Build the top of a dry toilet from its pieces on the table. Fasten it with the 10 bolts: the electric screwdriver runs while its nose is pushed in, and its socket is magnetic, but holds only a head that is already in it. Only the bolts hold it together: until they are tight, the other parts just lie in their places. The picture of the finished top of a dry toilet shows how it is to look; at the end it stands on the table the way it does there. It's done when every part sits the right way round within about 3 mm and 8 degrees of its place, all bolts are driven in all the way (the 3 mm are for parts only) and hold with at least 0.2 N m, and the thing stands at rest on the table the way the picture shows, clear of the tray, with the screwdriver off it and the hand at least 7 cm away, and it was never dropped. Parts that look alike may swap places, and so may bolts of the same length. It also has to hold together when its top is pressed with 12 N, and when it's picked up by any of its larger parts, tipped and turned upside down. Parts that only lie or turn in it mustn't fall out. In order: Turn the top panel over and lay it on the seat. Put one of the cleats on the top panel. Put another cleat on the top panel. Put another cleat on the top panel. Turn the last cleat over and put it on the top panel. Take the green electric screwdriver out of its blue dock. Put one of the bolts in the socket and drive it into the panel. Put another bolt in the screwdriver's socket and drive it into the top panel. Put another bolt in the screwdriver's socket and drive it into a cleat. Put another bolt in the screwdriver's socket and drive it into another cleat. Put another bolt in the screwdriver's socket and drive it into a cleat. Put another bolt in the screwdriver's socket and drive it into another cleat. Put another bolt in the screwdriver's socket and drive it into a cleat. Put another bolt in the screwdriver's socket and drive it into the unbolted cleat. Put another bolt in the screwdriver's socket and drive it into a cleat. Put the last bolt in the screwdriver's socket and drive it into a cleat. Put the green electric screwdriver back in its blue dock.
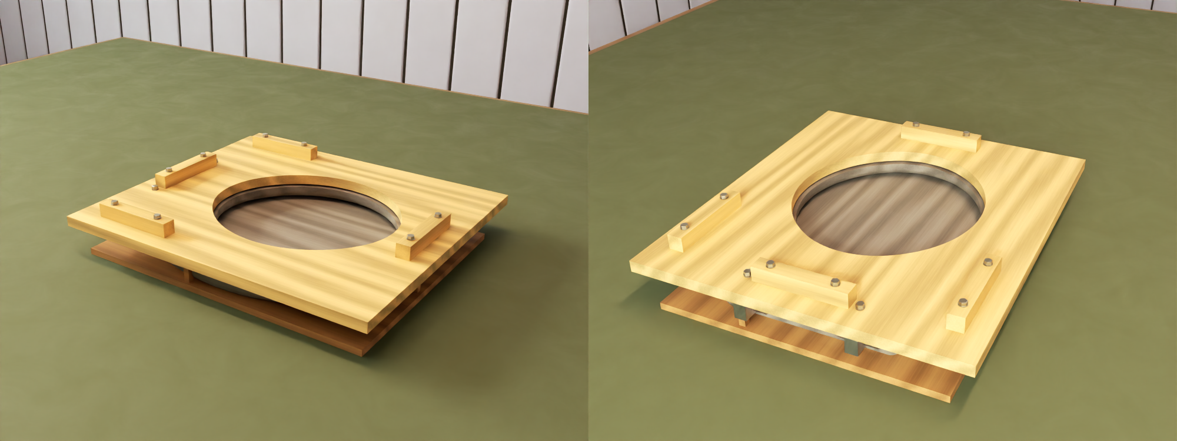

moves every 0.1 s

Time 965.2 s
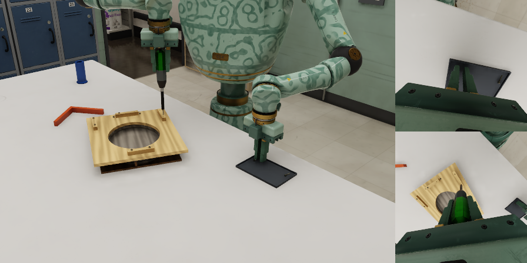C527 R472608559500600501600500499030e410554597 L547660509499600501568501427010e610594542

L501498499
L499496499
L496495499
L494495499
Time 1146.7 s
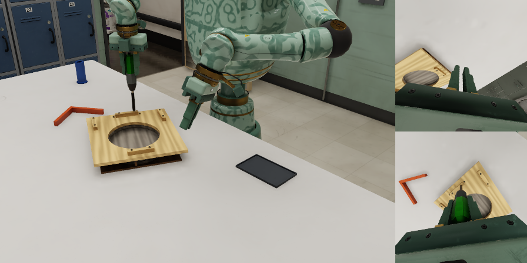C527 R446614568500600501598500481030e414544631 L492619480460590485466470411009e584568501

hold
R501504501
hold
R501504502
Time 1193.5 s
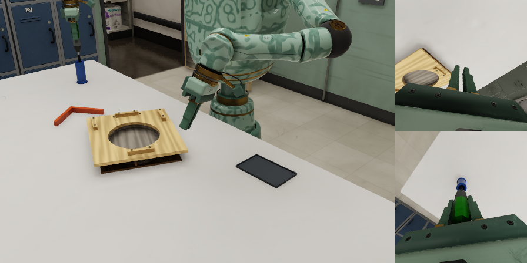C527 R372614678501600501517501401030e429539717 L492619480460590485466470411009e584568501

R501527501
R501523500
R501517500
R500510499
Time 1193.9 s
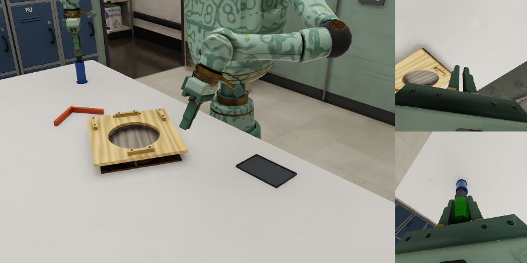C527 R372624678501600501517501401030e427540714 L492619480460590485466470411009e584568501

R501504500
R501500500
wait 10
R500499500
R500500500
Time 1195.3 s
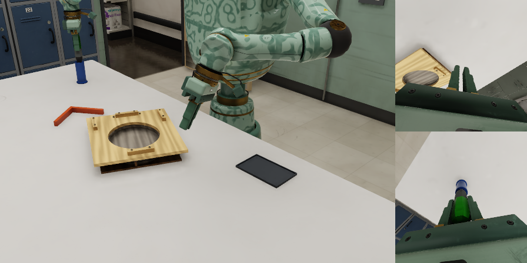C527 R372625677500600501517501401030e427540714 L492619480460590485466470411009e584568501

R500501500
R500501500
R501502500
R501502501
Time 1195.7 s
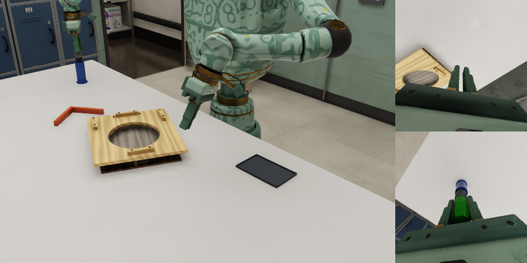C527 R372626677501600501517501401030e427540714 L492619480460590485466470411009e584568501

R501502501
R501502501
R501502501500500500500
R501498501
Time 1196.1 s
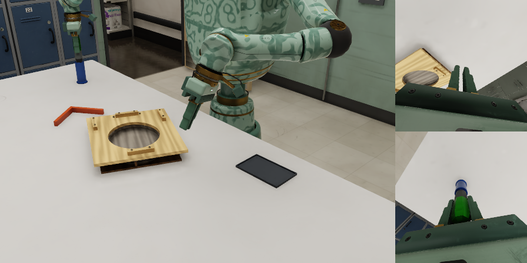C527 R372627677500600500517500401030e427540714 L492619480460590485466470411009e584568501

R501497501
hold
hold
hold
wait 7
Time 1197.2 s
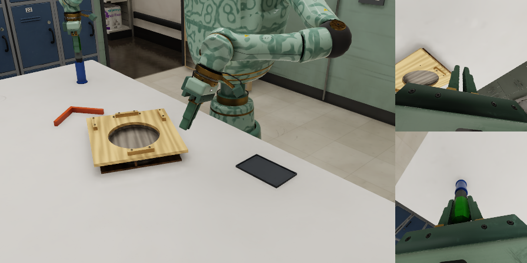C527 R372626677500600500517500401030e427540714 L492619480460590485466470411009e584568501

R501499501500500500522
hold
hold
R500500500
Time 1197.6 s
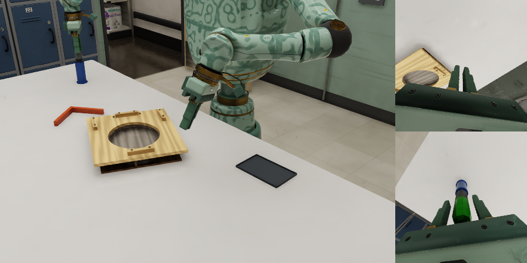C527 R372626678500600500517500401052e427540714 L492619480460590485466470411009e584568501

hold
R500496500
R500491500
R501481500
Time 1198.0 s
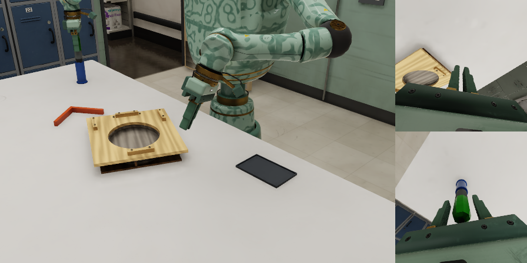C527 R372624678500600500517500401052e427540714 L492619480460590485466470411009e584568501

R501472500
R500464500
R500461500
R500461500
